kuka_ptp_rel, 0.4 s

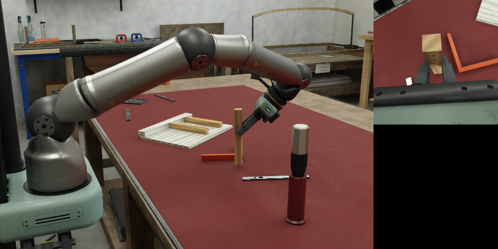R joints 22 60 40 62 -7 101 -137, 576 38 121, -60 35 -72, 51 86 0, 20. Torso joints 430. Base. Camera -14 -1066 496, 34 90 -28, 93 -36 -2

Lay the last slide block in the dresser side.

PTP_REL {A1 -0.69, A2 -11.65, A3 0.91, A4 14.39, A5 -0.39, A6 -15.55, A7 7.25}
GRIP(0.0)
